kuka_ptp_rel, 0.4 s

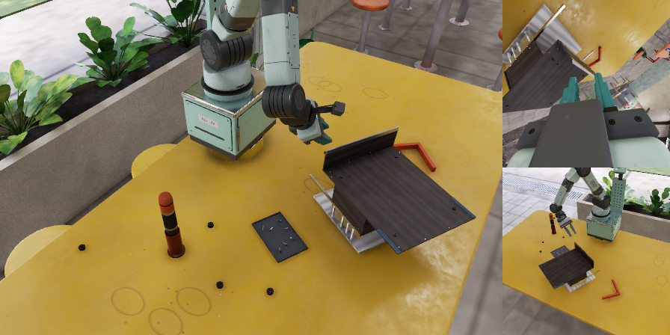R joints 19 27 -19 123 -125 -65 -111, 365 -104 273, 19 66 -73, -62 66 43, 30. Camera 673 -879 911, -42 60 -68, 82 57 0

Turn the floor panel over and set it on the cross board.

PTP_REL {A1 4.62, A2 7.63, A3 -0.06, A4 -3.37, A5 2.40, A6 -8.88, A7 6.76}
